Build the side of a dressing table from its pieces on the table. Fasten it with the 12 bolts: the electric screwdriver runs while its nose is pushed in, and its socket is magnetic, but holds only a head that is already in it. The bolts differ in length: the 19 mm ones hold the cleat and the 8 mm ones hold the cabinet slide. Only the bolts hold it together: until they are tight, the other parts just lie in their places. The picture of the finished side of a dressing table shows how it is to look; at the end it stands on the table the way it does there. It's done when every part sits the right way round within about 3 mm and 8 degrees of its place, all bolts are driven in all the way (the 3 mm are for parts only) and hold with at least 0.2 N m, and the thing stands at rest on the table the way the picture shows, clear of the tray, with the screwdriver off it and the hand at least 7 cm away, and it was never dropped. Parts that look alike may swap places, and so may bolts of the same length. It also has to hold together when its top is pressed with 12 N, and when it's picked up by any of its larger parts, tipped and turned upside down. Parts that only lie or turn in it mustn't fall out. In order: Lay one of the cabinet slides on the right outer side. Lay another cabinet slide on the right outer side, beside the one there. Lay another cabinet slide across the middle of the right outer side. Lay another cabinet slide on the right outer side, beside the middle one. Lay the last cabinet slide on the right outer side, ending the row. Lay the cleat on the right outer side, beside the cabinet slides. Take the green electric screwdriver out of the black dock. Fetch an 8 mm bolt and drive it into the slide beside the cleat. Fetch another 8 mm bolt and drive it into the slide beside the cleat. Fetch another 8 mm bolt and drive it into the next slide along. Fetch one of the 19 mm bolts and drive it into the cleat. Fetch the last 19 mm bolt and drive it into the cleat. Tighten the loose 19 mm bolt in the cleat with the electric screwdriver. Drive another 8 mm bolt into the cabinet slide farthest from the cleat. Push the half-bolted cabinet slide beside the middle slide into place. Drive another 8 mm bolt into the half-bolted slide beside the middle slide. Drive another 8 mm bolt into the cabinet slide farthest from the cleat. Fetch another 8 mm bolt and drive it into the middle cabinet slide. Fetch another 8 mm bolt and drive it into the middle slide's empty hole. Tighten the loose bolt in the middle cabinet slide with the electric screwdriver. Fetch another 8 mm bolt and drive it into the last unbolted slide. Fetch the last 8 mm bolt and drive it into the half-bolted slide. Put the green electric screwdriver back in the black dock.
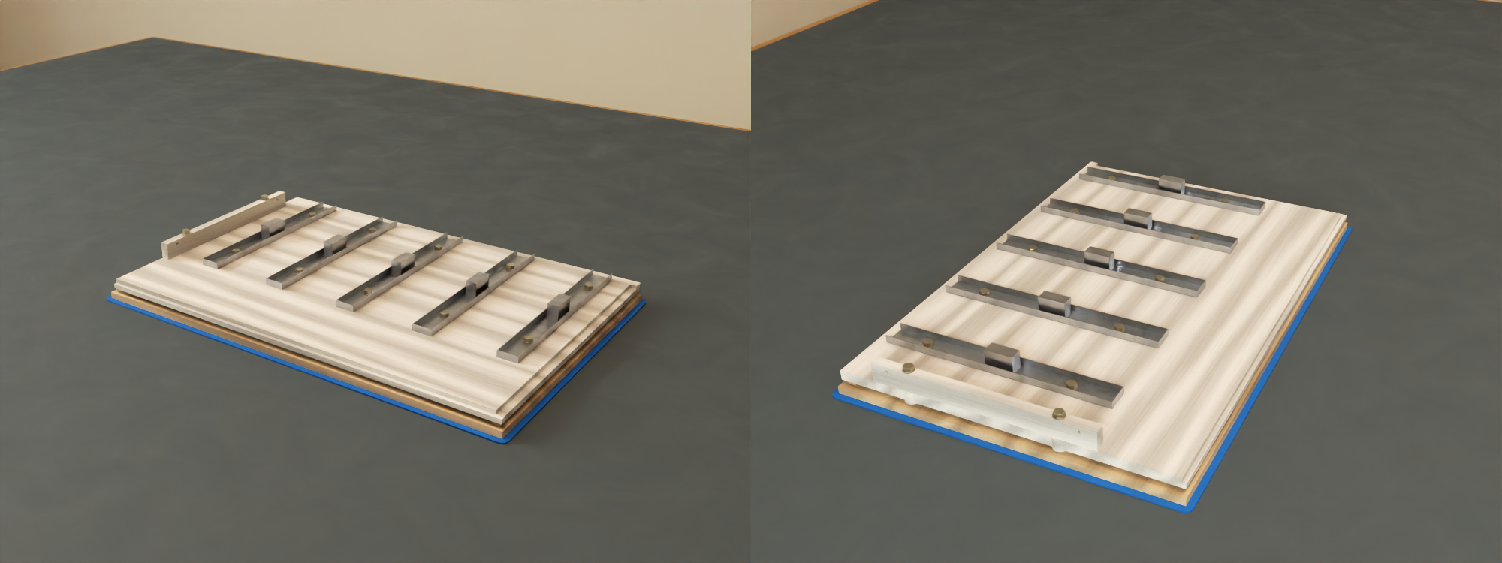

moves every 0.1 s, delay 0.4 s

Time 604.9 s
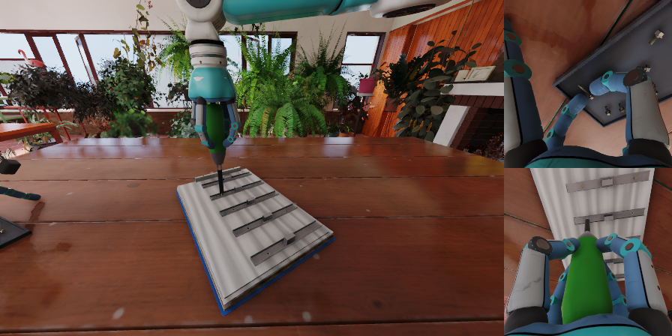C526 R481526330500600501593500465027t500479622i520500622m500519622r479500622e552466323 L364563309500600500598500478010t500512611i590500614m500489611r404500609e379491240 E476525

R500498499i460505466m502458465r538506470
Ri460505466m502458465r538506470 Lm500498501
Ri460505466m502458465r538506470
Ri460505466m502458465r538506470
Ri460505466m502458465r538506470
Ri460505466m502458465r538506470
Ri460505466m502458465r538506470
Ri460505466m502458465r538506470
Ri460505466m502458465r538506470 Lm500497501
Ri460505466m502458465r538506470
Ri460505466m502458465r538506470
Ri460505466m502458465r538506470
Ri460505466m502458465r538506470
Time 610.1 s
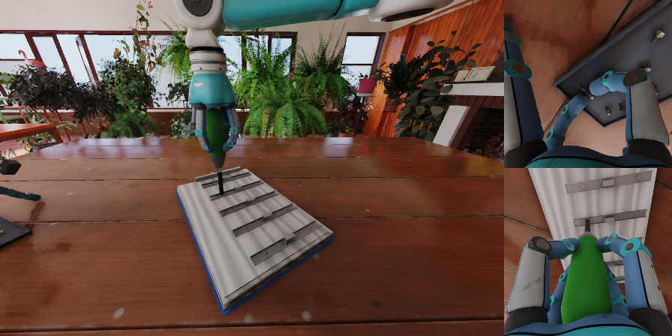C526 R480528330500600501593500465027t500479622i520500622m500520622r479500622e552467323 L364563309500600500598500478011t500512611i590500614m500488610r404500609e379491241 E476525

R501502499i460505466m502459466r538506470
Ri460505466m502459466r538506470
Ri460505466m502458465r538506470
R500503500i460505466m502458465r538506470
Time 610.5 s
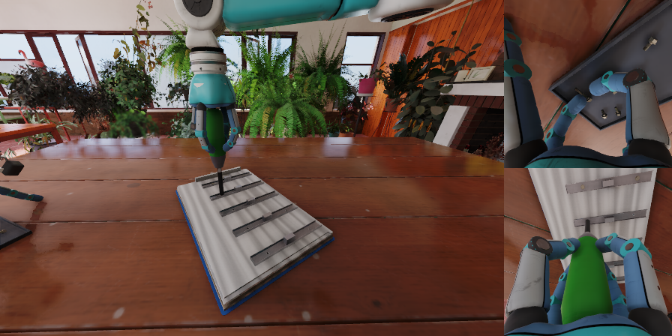C526 R480528330500600501593500464027t500479622i520500622m500520622r479500622e552467323 L366563309499600500598501478011t500512611i590500614m500488611r404500609e379491240 E476525

Ri460505466m502458465r538506470
R501502499i460505466m502459466r538506470 Lm500500501
R501502499i460505466m502459466r538506470 Lt500498500i506500495m500503501
Ri460505466m502458465r538506470 L502501499t500495500m500505500
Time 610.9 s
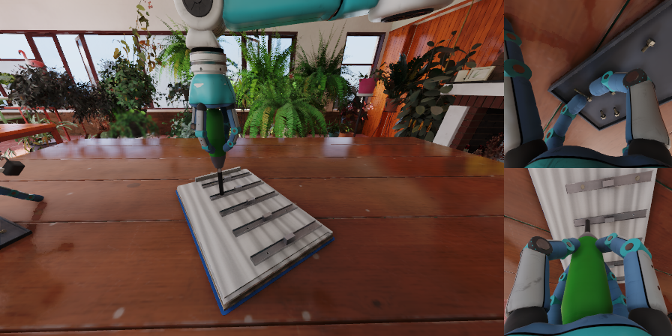C526 R480528330500600501593500465027t500479622i520500622m500520622r479500622e552467323 L366563309499600500598501478011t500512611i590500614m500487611r404500609e378491240 E476525

Ri460505466m502458465r538506470 Lm500505500
Ri460505466m502458465r538506470 Lt500495500m500505500
Ri460505466m502458466r538506470 Lt500495500m500505500
Ri460505466m502458466r538506470 Lt500499500m500501500
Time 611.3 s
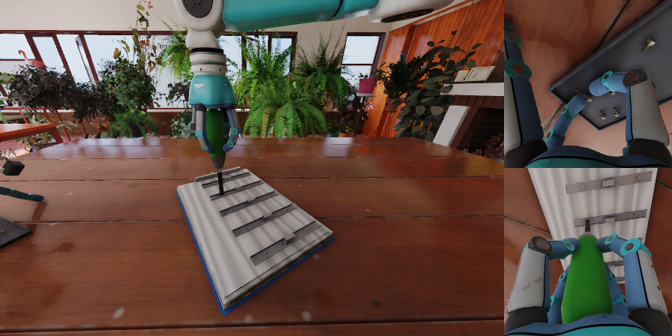C526 R480528330500600501594500465027t500479622i520500622m500520622r479500622e552467323 L366563309499600500598501478010t500512611i591500613m500488611r404500609e378491240 E476525

R500503499i460505466m502458465r538506470 Lt500499498i499500500m500503497r501500501
Ri460505466m502458465r538506470 Lt500498498i497500503m500505496r503500503
Ri460505466m502459466r538506470 Lt500498498i495500504r505500504
Ri460505466m502459466r538506470 Li495500504r506500505
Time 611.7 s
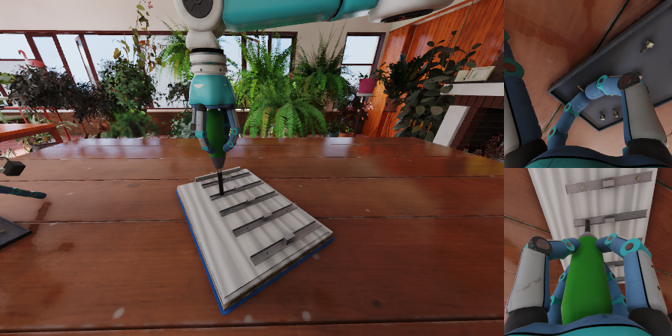C526 R480528330500600501594500465027t500479622i520500622m500520622r479500622e552467323 L366563309500600500598500478000t500505611i596500609m500494611r404500609e378491240 E476525

Ri460505466m502458465r538506470 Lt500497499i495500504m500504498
Ri460505466m502458465r538506470 L501496499i495500504r505500504
Ri460505466m502458466r538506470 L501492498i494500504r503500502
Ri460505466m502459466r538506470 L499487496t500498498i496500503m500505497
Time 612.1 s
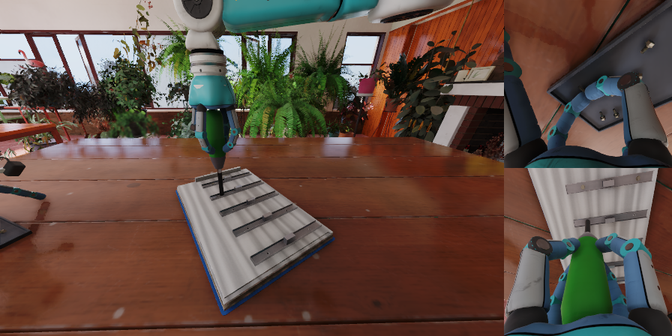C526 R480528330500600501593500465027t500479622i520500622m500520622r479500622e552468323 L366563308500600500598500478000t500506610i593500611m500494610r406500611e378491240 E476525

Ri460505466m502459466r538506470 L498484493t500497498i497500502m500506496r501500501
R501502499i460505466m502458465r538506470 L498484492i496500502r501500500
Ri460505466m502458465r538506470 L499486493i497500502
R501503500i460505466m502458465r538506470 L499491495i497500502
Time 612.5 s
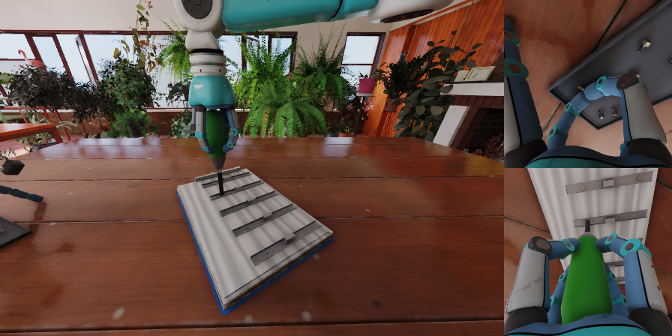C526 R480528330501600501593500465027t500479622i520500622m500520622r479500622e552468323 L366562308500600500598500478000t500505610i588500616m500494611r412500615e378491239 E476525

Ri460505466m502459466r538506470 Li496500502
Ri460505466m502459466r538506470 Li498500501m500506496r497500498
Ri460505466m502458465r538506470 Li499500501r497500498
R501503499i460505466m502458465r538506470 Li498500501
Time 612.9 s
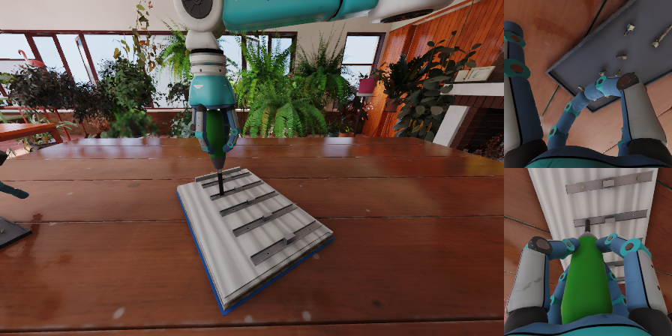C526 R480528330501600501594500465027t500479622i520500622m500520622r479500622e552468323 L365556305500600500598500478000t500505610i583500618m500494611r417500619e374487235 E476525

Ri460505466m502458466r538506470 Li499500500
Ri460505467m502459467r538506470 Li501500499
Ri459505466m502458466r538506470 Li500500499
Ri459505466m502458465r538506470 Li498500501
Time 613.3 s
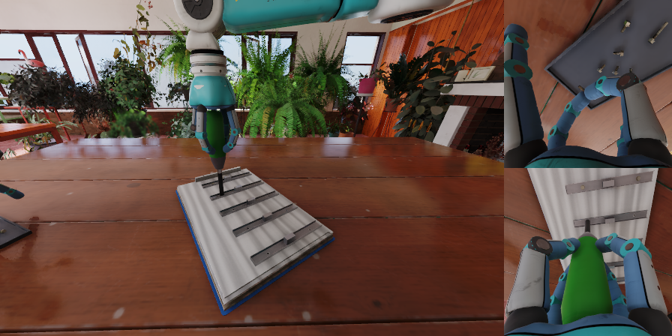C526 R480529330501600501594500465027t500479622i520500622m500520622r479500622e552468323 L365555305500600500598500478000t500505610i581500620m500494611r418500620e374487235 E476525

Ri459505466m502458465r538506470 Li497500502
Ri460505466m502459466r538506470 Li496500502
Ri460505466m502459466r538506470 Li498500501
Ri460505466m502458466r538506470
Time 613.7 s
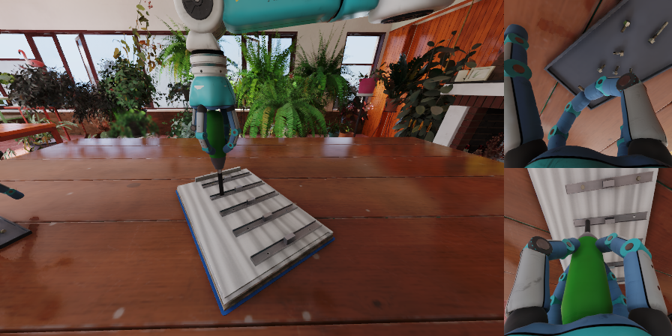C526 R480529330500600501594500465027t500479622i520500622m500520622r479500622e552468323 L365555305500600500598500478000t500505610i580500620m500495611r418500620e374487235 E476525

Ri459505466m502458465r538506470
Ri459505466m502458465r538506470
Ri460505466m502459466r538506470
Ri460505466m502459466r538506470
Ri460505466m502458466r538506470
Ri459505466m502458465r538506470
Ri459505466m502458465r538506470
Ri460505466m502459466r538506470
Ri460505466m502459466r538506470
Ri460505466m502458466r538506470
Ri459505466m502458465r538506470
Ri459505466m502458465r538506470
Ri460505466m502459466r538506470
Ri460505466m502459466r538506470
Ri460505466m502458466r538506470
Ri459505466m502458465r538506470
Ri459505466m502458465r538506470
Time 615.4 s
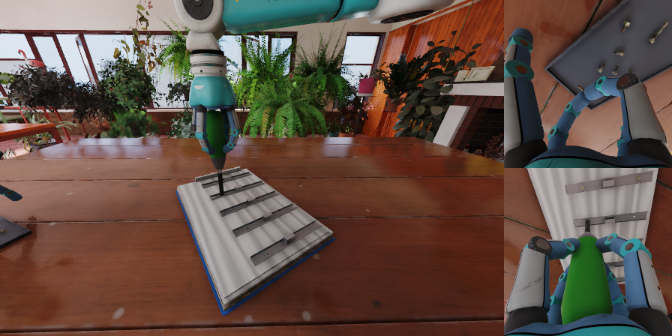C526 R480529330500600501593500465027t500479622i520500622m500520622r479500622e552468323 L365556305500600500598500478000t500505610i576500622m500495611r417500619e374487235 E476525

Ri460505466m502459466r538506470
Ri460505466m502459466r538506470
Ri460505466m502458465r538506470
Ri459505466m502458465r538506470
Ri459505466m502458466r538506470
Ri460505466m502459466r538506470
Ri460505466m502458466r538506470
Ri459505466m502458465r538506470
Ri459505466m502458465r538506470
Ri460505466m502459466r538506470
Ri460505466m502459466r538506470
Ri459505466m502458465r538506470
Ri459505466m502458465r538506470
Ri460505466m502458466r538506470
Ri460505466m502459466r538506470
Ri459505466m502458466r538506470
Ri459505466m502458465r538506470
Ri460505466m502458465r538506470
Ri460505466m502459466r538506470
Ri459505466m502459466r538506470
Ri459505466m502458465r538506470
Ri460505466m502458465r538506470
Ri460505466m502458466r538506470
Ri459505466m502459466r538506470
Ri459505466m502458466r538506470
Ri460505466m502458465r538506470
Ri460505466m502458465r538506470
Ri459505466m502459466r538506470
Ri459505466m502459466r538506470
Ri460505466m502458465r538506470
R501501499i460505466m502458465r538506470 L501496500
R501498499i459505466m502458466r538506470 L500487500
R501494499i459505466m502458466r538506470 L501478500
R500491499i459505466m502458465r538506470 L506473499501497498500
R500484499i459505466m502457463r538506470 L512473499502493495500
R500472499i459505466m502458464r538506470 L519480497503488490500
R499464497i459505466m502458465r538506470 L525487497504483486500
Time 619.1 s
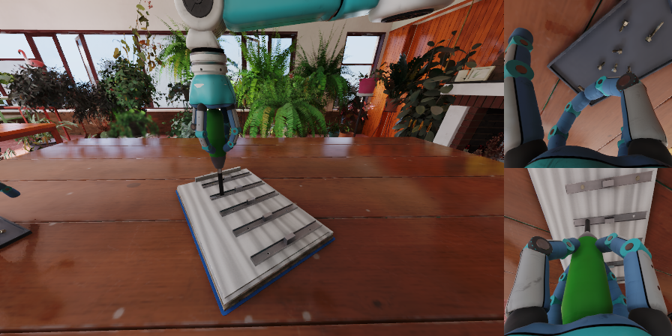C526 R481528330501600501593500464027t500479622i520500622m500520623r479500622e552467323 L365552305500600500598500478000t500505610i576500622m500495611r417500619e373486235 E476525

R495460490i459505466m502458465r538506470 L528491497504480484500e492500485
R490457482i459505465m502458464r538506470 L529492496503480483500
R486458473i459505466m502458464r538506470 L530492496502481483500
R483460468i460505466m502458464r538506470 L531493496500481482500
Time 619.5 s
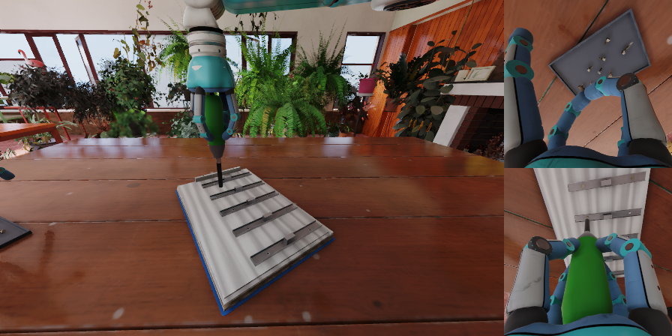C526 R480520330500600501593500464027t500479622i520500622m500519623r479500622e552464323 L372543305510599504599490491000t500505610i576500622m500495611r417500619e371481231 E476525

R482461467i460505466m502458464r538506470 L530492497499482481500
R483462467i459505466m502458464r538506470 L530492497498482481500m500506495
R486466470i459505466m502458464r538506470 L531492496497483481500
R488471475i459505466m502458464r538506470 L531493496497483480500i502500499m500505496r497500498
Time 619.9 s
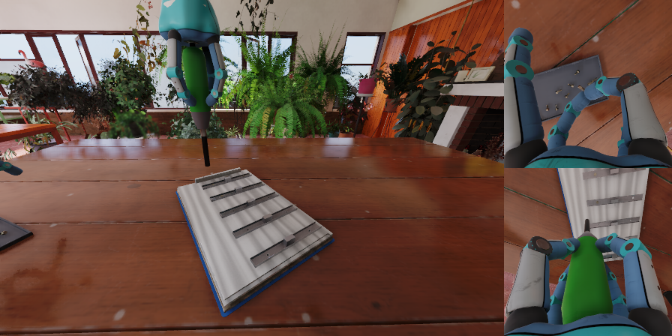C525 R480503319500600501594500465027t500479622i520500622m500519623r479500622e553455318 L390540302532594514592465520000t500505610i576500622m500495611r417500619e372483223 E476525

R491478482i459505466m502458464r538506470 L530493497496484480500i503500498r496500497
R494484488i459505466m502458464r538506470 L530493497494485480500i504500498
R497491494i460505466m502458464r538506470 L531493497493486479500r496500497
Ri460505466m502458464r538506470 L531493497493487479500i503500499
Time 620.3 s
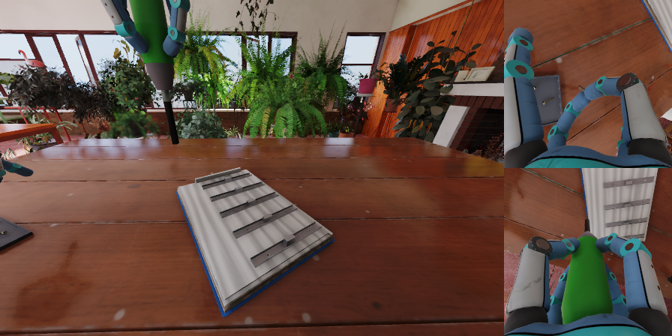C525 R473488306500600501594500465027t500479622i520500622m500519623r479500622e545446313 L404537301553582523569443544000t500505610i576500622m500495611r417500619e370486217 E476525

Ri459505466m502458464r538506470 L531493496492488479500
Ri459505466m502458464r538506470 L531493496492489478500t500498499i501500499
Ri459505466m502458464r538506470 L530493497491490478500i502500499e501515495
R501498498i460505466m502458464r538506470 L530493497490491478500i501500499
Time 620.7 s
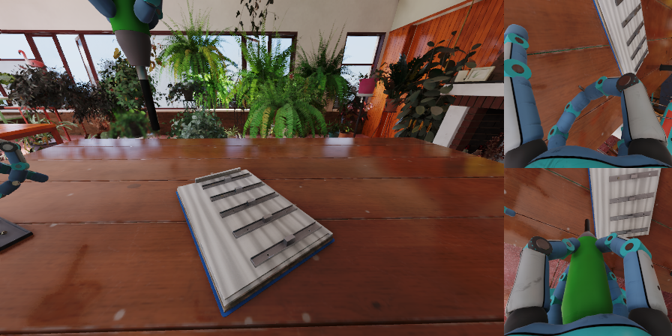C525 R470483302500600501594500465027t500479622i520500622m500519623r479500622e541443310 L418534300570565530536431563000t500505610i580500620m500495611r416500618e369491213 E476525

Ri460505466m502458464r538505470 L531492497490492478500
Ri459505466m502458464r538505470 L532492497490493477500i500500499
Ri459505465m502458463r538505470 L532494497489494477500i499500500
Ri460505465m502458463r538505470 L531494497489496477500
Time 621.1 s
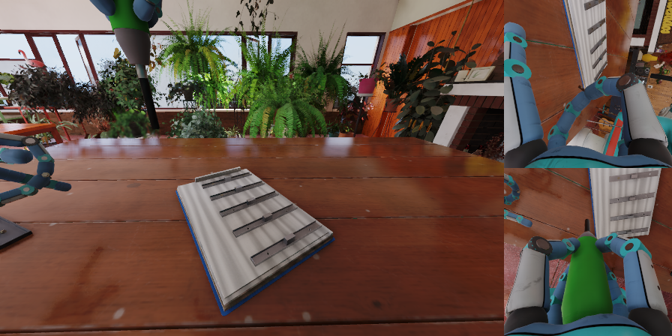C526 R466483304500600501593500464027t500479622i520500622m500519623r479500622e536443312 L427531301583544535502435576000t500505610i583500619m500495611r416500618e365498213 E476525

Ri460505466m502458464r538505470 L530494498489497478500
Ri460505466m502458464r538505470 L529493498490498480500
Ri460505466m502458464r538505470 L526494500492499484500
Ri460505465m502458463r538505470 L524496503495500490500
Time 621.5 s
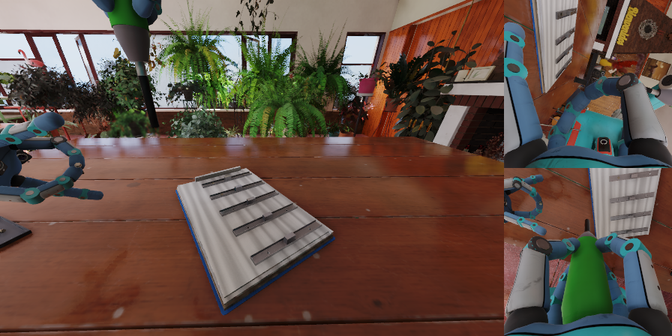C526 R466483304500600501593500464027t500479622i520500622m500519623r479500622e536442312 L441527300590520539474452584000t500505610i582500619m500495611r416500618e368506212 E476525

Ri460505465m502458463r538505470 L525497507498500495500
Ri460505466m502458464r538505470 L525497508
Ri460505466m502458464r538505470 L521497507
Ri460505466m502458464r538505470 L516497506
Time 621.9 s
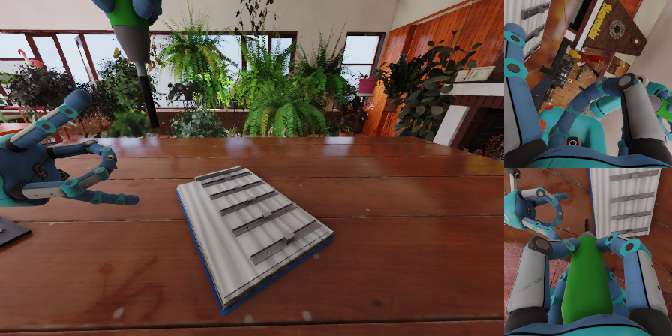C526 R466483304500600501593500464027t500479622i520500622m500519623r479500622e536442312 L453525301592500540462474589000t500505610i581500619m500495611r416500618e374517213 E476525

Ri460505465m502458463r538505470
Ri460505465m502458463r538505470 L503498500
Ri460505466m502458464r538505470
Ri460505466m502458464r538505470
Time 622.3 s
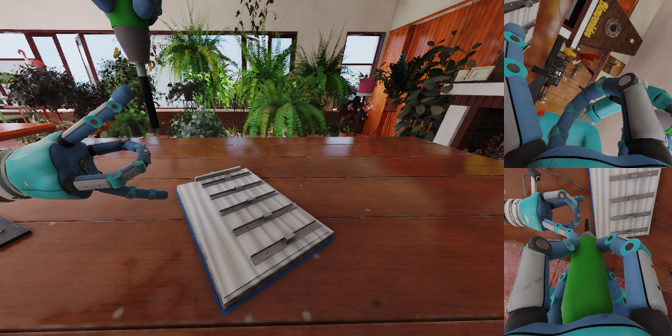C526 R466483304500600501593500464027t500479622i520500622m500519623r479500622e536442312 L463524304592498539461475589000t500505611i581500619m500495611r416500618e378520219 E476525

Ri460505466m502458464r538505470
Ri460505466m502458463r538505470 L500499499
Ri460505466m502458463r538505470
Ri460505466m502458464r538505470
Ri460505466m502458464r538505470
Ri460505465m502458463r538505470
Rt501530480i460505466m502458463r538505470
Ri460505466m502458464r538505470
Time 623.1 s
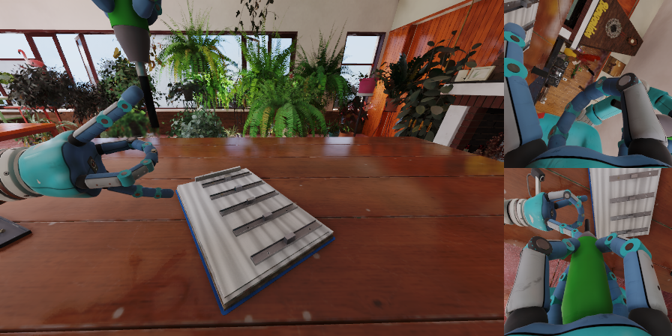C526 R466483304500600501593500464027t500479622i520500622m500519623r479500622e536442312 L464524305592498540461475589000t500505611i581500619m500495611r415500618e379520220 E476525

Ri460505466m502458464r538505470
Ri460505466m502458464r538505470
Ri460505465m502458463r538505470
Ri460505465m502458463r538505470
Ri460505466m502458464r538505470
Ri460505466m502458464r538505470
Ri460505466m502458464r538505470
Ri460505465m502458463r538505470
Ri460505465m502458463r538505470
Ri460505466m502458464r538505470
Ri460505466m502458464r538505470
Ri460505466m502458464r538505470
Ri460505465m502458463r538505470
Ri460505466m502458463r538505470
Ri460505466m502458464r538505470
Ri460505466m502458464r538505470
Ri460505465m502458463r538505470 Lm500506496
Ri460505466m502458463r538505470
Ri460505466m502458463r538505470
Ri460505466m502458464r538505470
Ri460505466m502458464r538505470
Ri460505466m502458463r538505470
Ri460505466m502458463r538505470
Ri460505466m502458463r538505470
Ri460505466m502458464r538505470
Ri460505466m502458464r538505470
Ri460505466m502458463r538505470
R500498499500496500500i460505466m502458463r538505470 L501495499
R500498499500490500500i460505466m502458463r538505470 L501491498
R501498499500485500500i460505466m502458463r538505470 L500489498
R501497499500481500500i460505466m502458463r538505470 L500490499
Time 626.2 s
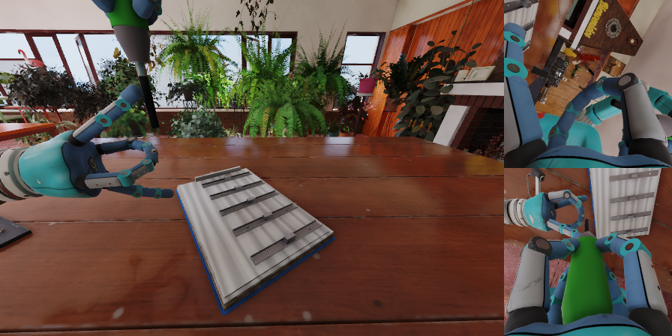C526 R466483304500600501593500464027t500479622i520500622m500519623r479500622e536442312 L464524305592498540461475589000t500505611i581500619m500495611r414500617e379520220 E476525

R500497499500483501500i460505466m502458463r538505470 L500493499
R500498499500487501500i460505466m502458463r538505470
R501498499500493500500i460505466m502458463r538505470 L500498499
Ri460505466m502458463r538505470
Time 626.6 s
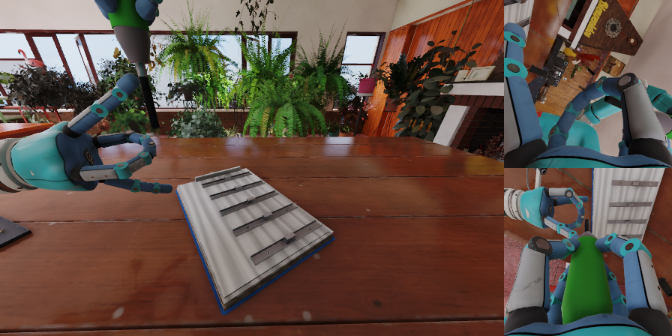C526 R466483304500600501598500481027t500479622i520500622m500519623r479500622e536443313 L464521304592498540461475589000t500505611i581500619m500495611r414500617e378518221 E476525

Ri460505466m502458463r538505470
Ri460505466m502458463r538505470
Ri460505466m502458463r538505470
Ri460505466m502458463r538505470
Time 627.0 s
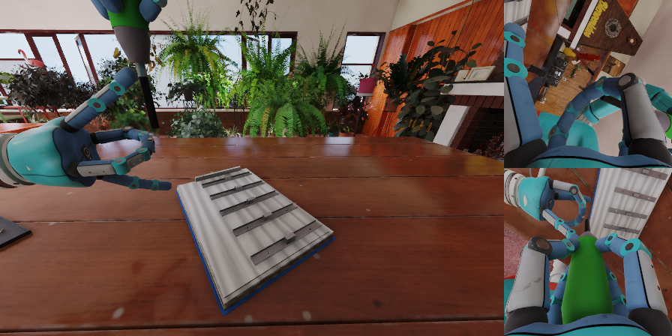C526 R466483304500600501600500497027t500479622i520500622m500519623r479500622e536444313 L464520304592498540461475589000t500505611i581500619m500495611r414500617e378517221 E476525

Ri460505466m502458463r538505470
Ri460505466m502458463r538505470
Ri460505466m502458463r538505470
R500497499500499500500i460505466m502458463r538505470
Ri460505466m502458463r538505470
Ri460505466m502458463r538505470
Ri460505466m502458463r538505470
Ri460505466m502458463r538505470
Ri460505466m502458463r538505470
R501498499i460505466m502458463r538505470
Ri460505466m502458463r538505470
Ri460505466m502458463r538505470
Ri460505466m502458463r538505470
Ri460505466m502458463r538505470
Ri460505466m502458463r538505470
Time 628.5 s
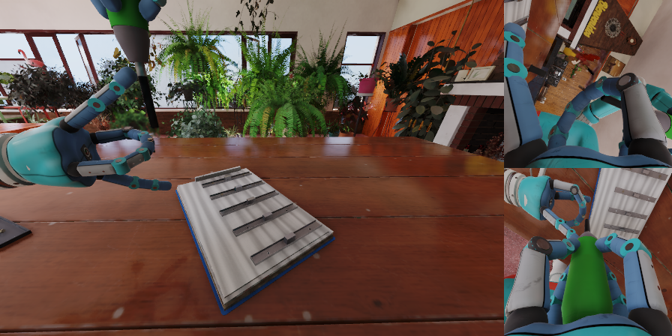C526 R466483304500600501600500498027t500479622i520500622m500519623r479500622e536444313 L464520304592498540461475589000t500505611i581500619m500495611r414500617e378517221 E476525

Ri460505466m502458463r538505470
Ri460505466m502458463r538505470
Ri460505466m502458463r538505470
Ri460505466m502458463r538505470
Ri460505466m502458463r538505470
Ri460505466m502458463r538505470
Ri460505466m502458463r538505470
Ri460505466m502458463r538505470
Ri460505466m502458463r538505470
Ri460505466m502458463r538505470
Ri460505466m502458463r538505470
Ri460505466m502458463r538505470
Ri460505466m502458463r538505470
Ri460505466m502458463r538505470
Ri460505466m502458463r538505470
Ri460505466m502458463r538505470
Ri460505466m502458463r538505470
Ri460505466m502458463r538505470
Ri460505466m502458463r538505470
Ri460505466m502458463r538505470
Ri460505466m502458463r538505470 L501497499
Ri460505466m502458463r538505470 L504495500
Ri460505466m502458463r538505470 L506493501
Ri460505466m502458463r538505470 L506492501
Ri460505466m502458463r538505470 L505493500
Ri460505466m502458463r538505470 L503493499
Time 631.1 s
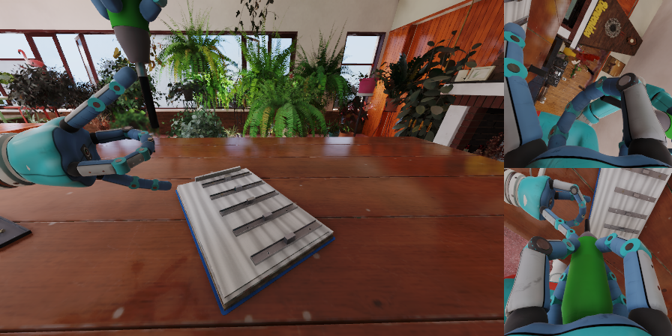C526 R466483304500600501600500498027t500479622i520500622m500519623r479500622e536444313 L464520304592498540461475589000t500505611i581500619m500495611r414500617e378517221 E476525

Ri460505466m502458463r538505470 L501494499
Ri460505466m502458463r538505470 L500496499
Ri460505466m502458463r538505470 L500497499
Ri460505466m502458463r538505470
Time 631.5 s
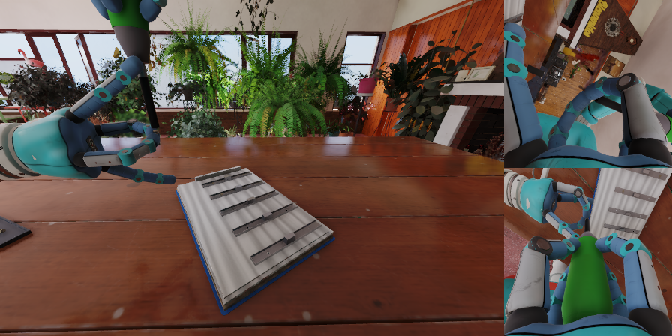C526 R466483304500600501600500498027t500479622i520500622m500519623r479500622e536444313 L466517305592498540461475589000t500505611i581500619m500495611r414500617e378516223 E476525

Ri460505466m502458463r538505470 L501497500
Ri460505466m502458463r538505470
Ri460505466m502458463r538505470
Ri460505466m502458463r538505470
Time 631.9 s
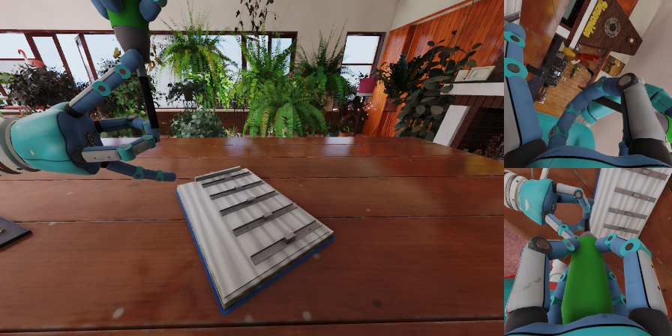C526 R466483304500600501600500498027t500479622i520500622m500519623r479500622e536444313 L466516305592498540461475589000t500505611i581500619m500495611r414500617e378515223 E476525

Ri460505466m502458463r538505470
Ri460505466m502458463r538505470
Ri460505466m502458463r538505470
Ri460505466m502458463r538505470
Ri460505466m502458463r538505470
Ri460505466m502458463r538505470
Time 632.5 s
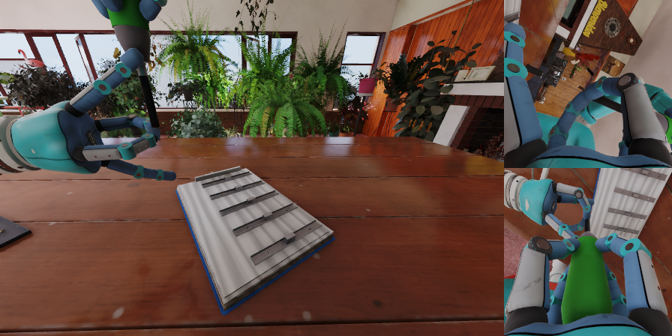C526 R466483304500600501600500498027t500479622i520500622m500519623r479500622e536444313 L466516305592498540461475589000t500505611i581500619m500495611r414500617e378515223 E476525

Ri460505466m502458463r538505470
Ri460505466m502458463r538505470
Ri460505466m502458463r538505470
Ri460505466m502458463r538505470 Lm500505496
Ri460505466m502458463r538505470 L500497498t500499499m500504497
Ri460505466m502458463r538505470 Li502500499m500503497r497500498
Ri460505466m502458462r538505470 L501498498t500499500i504500498m500503498r496500497
Ri460505466m502458462r538505470 L501498498i505500497m500502498r495500496
Ri460505466m502458463r538505470 Li505500497
Ri460505466m502458463r538505470 Li505500497r496500497
